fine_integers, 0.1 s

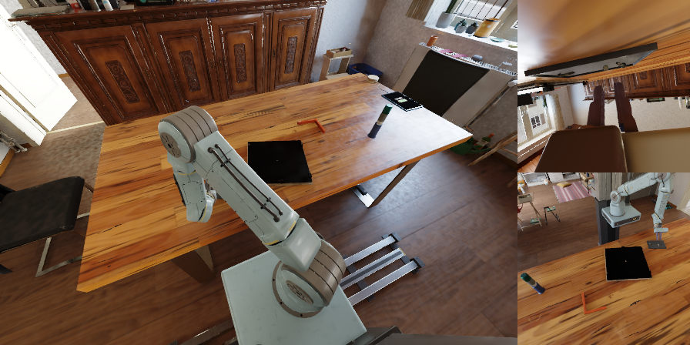R 524 159 46, 74 -33 -59, 41 91 0, 14. Base. Camera 11 155 738, 59 -25 -77, -39 -92 0
52416,15892,4608,4603,21616,-2355,1396,0,0,0

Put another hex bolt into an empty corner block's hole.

53768,15275,3579,4514,21645,-2307,1396,-2,0,0
